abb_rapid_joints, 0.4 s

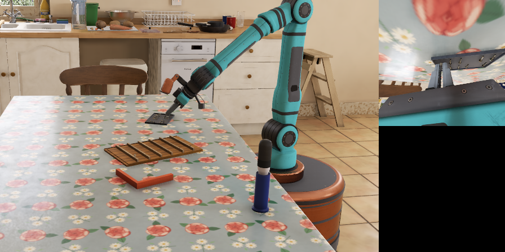R joints 15 -7 133 -55 35 77, 562 -241 783, 34 -57 -75, 79 60 -11, 6. Base. Camera 1953 1412 1395, -65 -70 -30, -74 67 3
MoveAbsJ [14.8,-7.5,133.2,-55.2,34.7,76.8], vmax, fine, tool0;
g_MoveTo 6.2;
Set_base [0.0,0.0,0.0];

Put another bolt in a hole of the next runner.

MoveAbsJ [12.6,-1.1,119.1,-27.6,51.3,60.2], vmax, fine, tool0;
g_MoveTo 6.3;
Set_base [-0.1,-0.1,0.0];
